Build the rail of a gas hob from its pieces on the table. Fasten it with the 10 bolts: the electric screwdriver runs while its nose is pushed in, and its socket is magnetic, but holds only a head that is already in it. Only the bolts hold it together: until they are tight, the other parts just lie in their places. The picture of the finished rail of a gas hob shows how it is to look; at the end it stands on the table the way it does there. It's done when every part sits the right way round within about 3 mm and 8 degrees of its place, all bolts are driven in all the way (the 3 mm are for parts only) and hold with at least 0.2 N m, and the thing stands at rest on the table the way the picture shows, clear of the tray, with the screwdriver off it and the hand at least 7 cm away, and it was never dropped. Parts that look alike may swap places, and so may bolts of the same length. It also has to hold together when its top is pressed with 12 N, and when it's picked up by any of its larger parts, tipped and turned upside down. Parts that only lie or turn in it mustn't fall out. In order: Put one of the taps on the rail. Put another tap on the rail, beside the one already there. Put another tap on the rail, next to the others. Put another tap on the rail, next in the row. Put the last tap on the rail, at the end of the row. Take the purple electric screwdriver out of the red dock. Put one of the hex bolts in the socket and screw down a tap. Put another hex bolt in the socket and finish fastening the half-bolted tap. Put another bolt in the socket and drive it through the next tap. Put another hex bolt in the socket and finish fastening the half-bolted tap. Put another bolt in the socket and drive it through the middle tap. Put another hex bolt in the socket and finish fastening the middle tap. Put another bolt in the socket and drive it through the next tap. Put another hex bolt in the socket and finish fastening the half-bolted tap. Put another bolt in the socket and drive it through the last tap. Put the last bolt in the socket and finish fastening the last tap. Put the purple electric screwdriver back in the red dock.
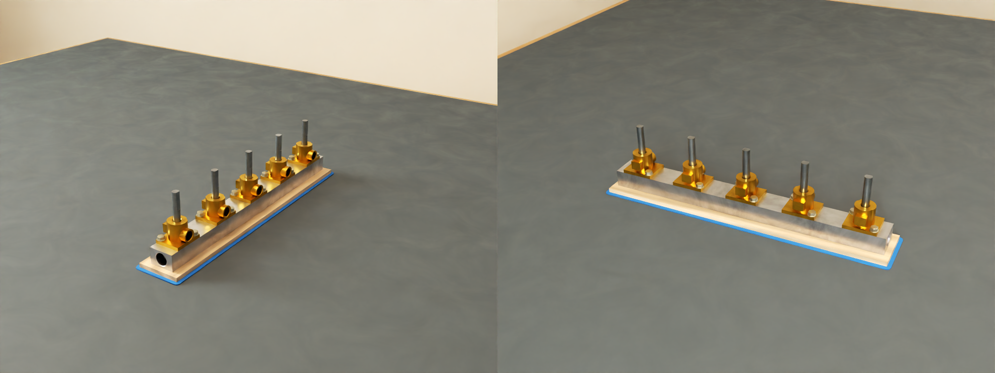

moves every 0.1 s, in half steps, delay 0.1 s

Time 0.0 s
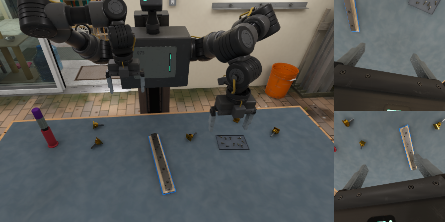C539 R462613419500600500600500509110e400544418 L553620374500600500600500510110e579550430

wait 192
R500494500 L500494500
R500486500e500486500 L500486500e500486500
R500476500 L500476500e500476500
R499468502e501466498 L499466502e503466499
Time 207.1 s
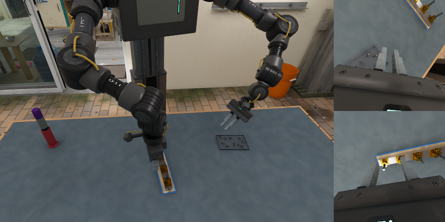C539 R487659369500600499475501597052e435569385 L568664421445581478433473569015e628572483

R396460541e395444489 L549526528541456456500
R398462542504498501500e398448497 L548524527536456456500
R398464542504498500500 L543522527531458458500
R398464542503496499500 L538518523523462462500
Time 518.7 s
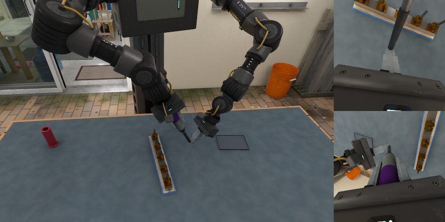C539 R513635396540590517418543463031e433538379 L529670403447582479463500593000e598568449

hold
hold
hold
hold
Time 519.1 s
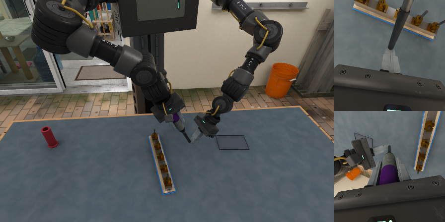C539 R513635396540590517418543463031e433538379 L529670403447582479463500593000e598568449

hold
hold
hold
hold
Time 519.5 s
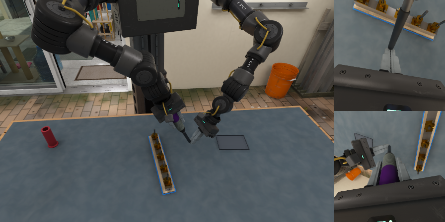C539 R513635396540590516418543463031e433538379 L529670403447582479463500593000e598568449

hold
hold
hold
hold
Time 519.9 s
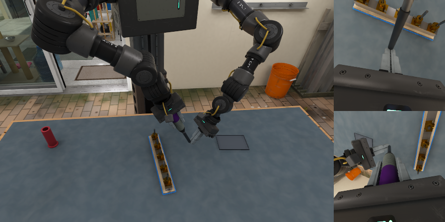C539 R513635396540590517418543463031e433538379 L529670403447582479463500593001e598568449

hold
hold
hold
hold
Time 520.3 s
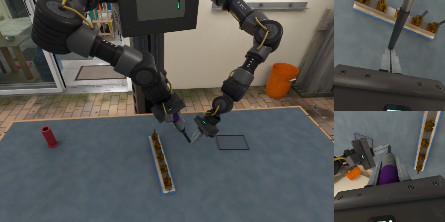C539 R513635396540590517418543463031e433538379 L529670403447582479463500593001e598568449

hold
hold
hold
hold
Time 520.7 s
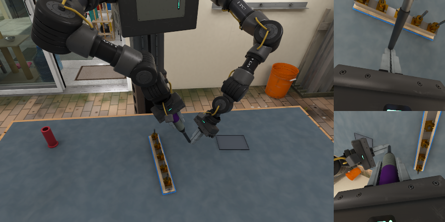C539 R513635396540590517418543463031e433538379 L529670403447582479463500593001e598568449

hold
hold
hold
hold
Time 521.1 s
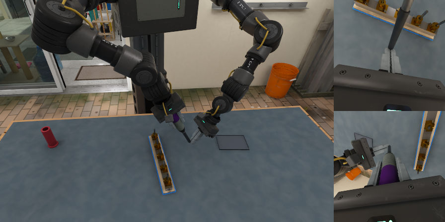C539 R513635396540590517418543463031e433538379 L529670403447582479463500593001e598568449

hold
hold
hold
hold
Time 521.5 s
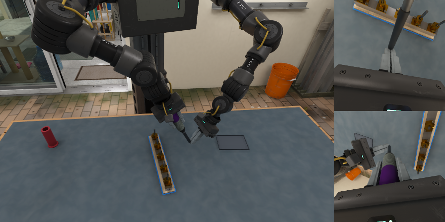C539 R513635396540590517418543463031e433538379 L529670403447582479463500593001e598568449

hold
hold
hold
hold
